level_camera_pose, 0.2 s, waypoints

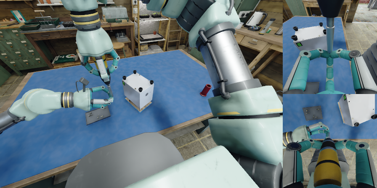R -126 213 291, 1 100 3, 98 -1 -18, 31, tips 0 -29 134, 21 9 133, -15 9 131. L -132 345 296, 85 37 37, 52 -46 -72, 0, tips 0 7 133, 7 -4 134, -5 -3 132. Base. Head -19 47. Camera 568, 0 73 68, 100 0 0
R468553323501600503598499482031t500500500i500500500m500500500 L467586324585537537552454428000t500500500i500500500m500500500 B500500500 E500500

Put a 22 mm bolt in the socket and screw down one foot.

R468553322502600503586499450016t500515491i479487484m517492486 L467586324585538537552453428000t500490492i489510490m513508489 E501500
